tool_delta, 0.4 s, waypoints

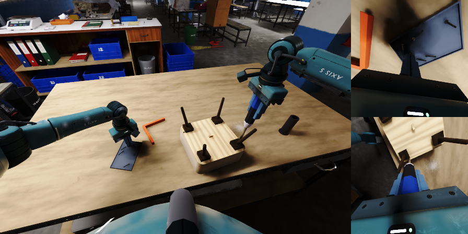R 278 338 387, -1 100 0, -14 0 99, 31. L -223 570 423, 0 100 0, -76 0 -65, 2. Base. Head 2 43. Camera 585, 0 68 73, 100 0 0

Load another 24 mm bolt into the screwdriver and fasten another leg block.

R500499506500500500469 L500500500501500499502 B500500500 E501500
